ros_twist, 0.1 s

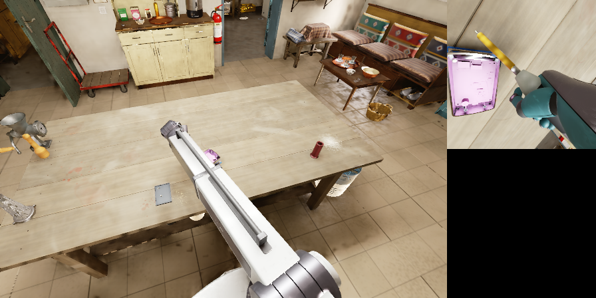R 808 93 130, 24 -82 -52, 43 57 -70, 0, tips 36 65 102, 19 31 76, 5 29 74, -8 25 72, -21 28 72. Base. Camera 31 150 904, 65 -19 -73, -27 -96 0

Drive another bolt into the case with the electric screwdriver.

twist: {linear: {x: 0.015, y: -0.121, z: 0.074}, angular: {x: -0.26, y: -0.46, z: -0.48}}
gripper: {position: 0.000}
thumb: {thumb_x: 0.000, thumb_y: 0.000, thumb_z: 0.000}
index: {index_x: 0.000, index_y: 0.000, index_z: 0.000}
middle: {middle_x: 0.000, middle_y: 0.000, middle_z: 0.000}
ring: {ring_x: 0.000, ring_y: 0.000, ring_z: 0.000}
little: {little_x: 0.000, little_y: 0.000, little_z: 0.000}
cmd_vel: {linear: {x: 0.000, y: 0.000}, angular: {z: 0.00}}
